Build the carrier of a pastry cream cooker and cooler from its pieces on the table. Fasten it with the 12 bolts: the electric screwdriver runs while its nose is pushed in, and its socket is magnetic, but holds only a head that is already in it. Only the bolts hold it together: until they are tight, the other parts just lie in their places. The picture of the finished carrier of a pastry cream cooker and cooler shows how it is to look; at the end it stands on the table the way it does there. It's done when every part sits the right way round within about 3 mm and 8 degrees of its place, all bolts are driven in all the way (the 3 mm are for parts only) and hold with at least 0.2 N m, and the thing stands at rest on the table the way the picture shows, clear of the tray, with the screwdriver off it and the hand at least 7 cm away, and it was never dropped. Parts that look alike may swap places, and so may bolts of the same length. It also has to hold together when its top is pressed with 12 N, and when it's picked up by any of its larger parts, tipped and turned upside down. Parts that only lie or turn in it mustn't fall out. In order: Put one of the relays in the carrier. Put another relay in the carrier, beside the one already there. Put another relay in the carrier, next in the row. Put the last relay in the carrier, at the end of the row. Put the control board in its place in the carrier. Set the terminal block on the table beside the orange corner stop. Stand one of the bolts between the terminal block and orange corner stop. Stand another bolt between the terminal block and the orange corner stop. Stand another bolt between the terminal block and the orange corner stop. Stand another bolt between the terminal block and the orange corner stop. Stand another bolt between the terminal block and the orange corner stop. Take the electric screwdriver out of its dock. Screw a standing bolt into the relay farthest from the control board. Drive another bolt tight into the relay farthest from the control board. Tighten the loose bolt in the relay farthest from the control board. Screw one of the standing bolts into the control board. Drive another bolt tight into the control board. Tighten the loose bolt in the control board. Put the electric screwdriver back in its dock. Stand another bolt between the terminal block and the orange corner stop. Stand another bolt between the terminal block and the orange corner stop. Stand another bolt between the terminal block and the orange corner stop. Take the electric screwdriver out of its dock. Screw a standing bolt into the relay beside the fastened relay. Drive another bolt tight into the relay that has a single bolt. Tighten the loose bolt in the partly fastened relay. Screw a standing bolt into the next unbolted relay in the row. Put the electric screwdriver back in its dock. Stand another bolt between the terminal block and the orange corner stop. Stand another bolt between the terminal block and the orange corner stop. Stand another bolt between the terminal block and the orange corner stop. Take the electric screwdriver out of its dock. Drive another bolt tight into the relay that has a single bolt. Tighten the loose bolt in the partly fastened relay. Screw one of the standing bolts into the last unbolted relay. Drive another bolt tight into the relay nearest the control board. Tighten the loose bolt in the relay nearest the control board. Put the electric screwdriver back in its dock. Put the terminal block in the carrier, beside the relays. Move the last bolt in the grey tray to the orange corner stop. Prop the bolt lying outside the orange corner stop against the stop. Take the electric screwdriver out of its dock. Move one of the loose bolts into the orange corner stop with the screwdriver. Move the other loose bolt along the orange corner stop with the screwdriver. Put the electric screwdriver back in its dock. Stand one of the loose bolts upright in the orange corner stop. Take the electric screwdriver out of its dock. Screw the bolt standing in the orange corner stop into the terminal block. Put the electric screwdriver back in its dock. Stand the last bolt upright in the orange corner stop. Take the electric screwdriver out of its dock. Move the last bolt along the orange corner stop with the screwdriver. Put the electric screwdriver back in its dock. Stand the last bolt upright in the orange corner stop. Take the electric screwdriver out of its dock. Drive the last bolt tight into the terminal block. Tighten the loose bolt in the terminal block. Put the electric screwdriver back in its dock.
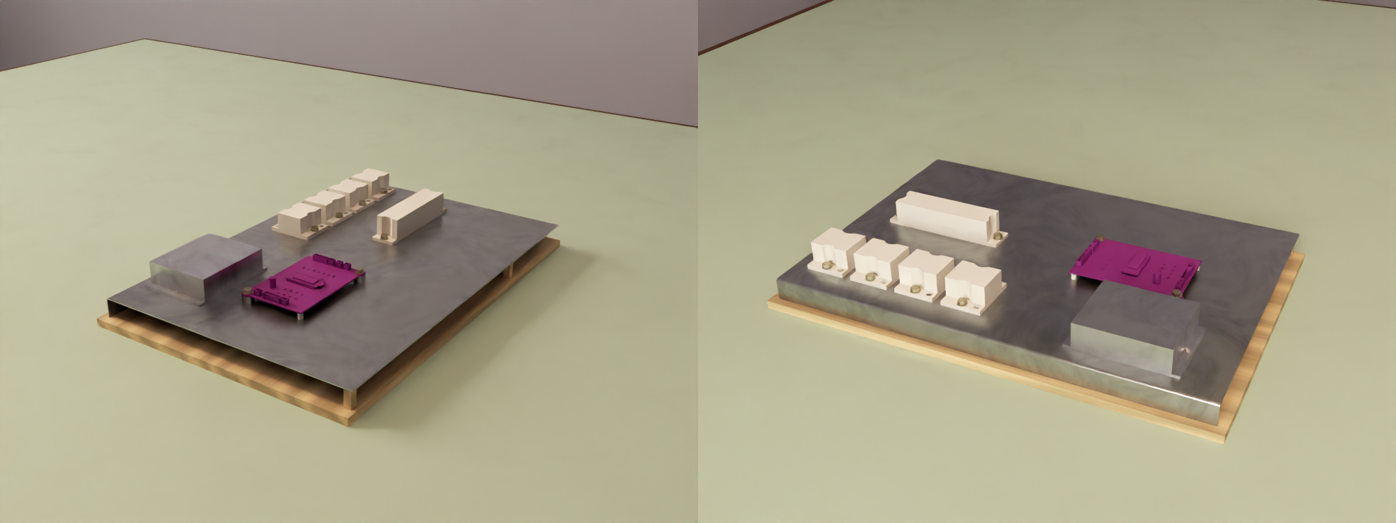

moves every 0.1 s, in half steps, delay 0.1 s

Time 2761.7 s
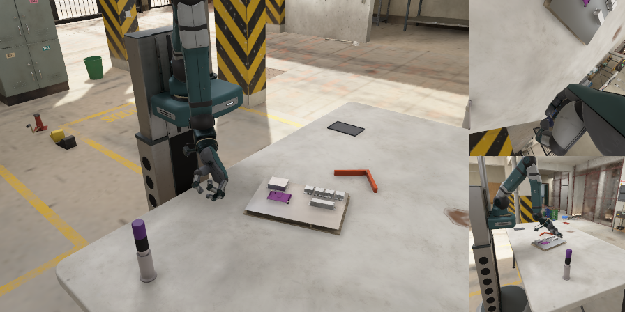C527 R474645478461532413582555484004t518533606i518560608m507544574e470522538

hold
hold
hold
hold
B501500498
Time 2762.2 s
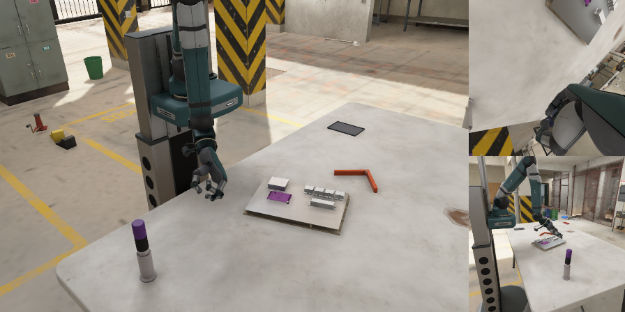C527 R474645478461531413582555483004t518533606i518560608m507544574e470522538

R492500498500502500500 B505500488
R475500494500506500500 B511500470
R459500490500510500500 B517499455
R451502491500512500500 B521499448
